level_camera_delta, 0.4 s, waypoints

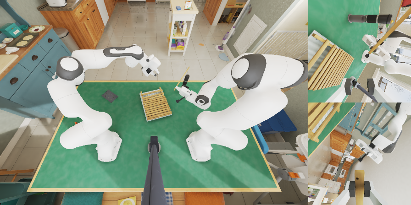R 195 695 542, -82 -10 57, -19 -88 -43, 15. L 20 642 655, 69 56 -46, 54 -82 -19, 27. Head 0 60. Camera 1656, 0 87 50, 100 0 0

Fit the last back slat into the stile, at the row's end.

R400496501497496529486 L517496506516519470500 E500500
